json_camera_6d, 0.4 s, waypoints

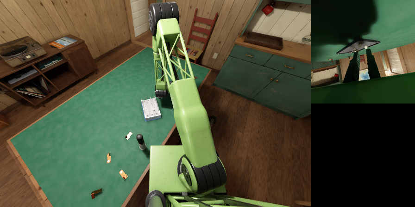R 91 -164 1087, 18 -31 93, -97 -18 13, 19. Base. Head 0 54. Camera 815, 0 -59 -81
{"arm": {"position": [0.091, -0.164, 1.087], "rotation": [-0.130, 0.933, 0.337, -0.975, -0.182, 0.129], "gripper": 0.019}, "base": [0.000, 0.000, 0.000], "head": [-0.001, 0.944]}

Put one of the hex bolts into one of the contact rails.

{"arm": {"position": [0.101, -0.165, 1.110], "rotation": [-0.130, 0.933, 0.336, -0.975, -0.182, 0.129], "gripper": 0.018}, "base": [0.000, 0.000, 0.000], "head": [-0.001, 0.944]}
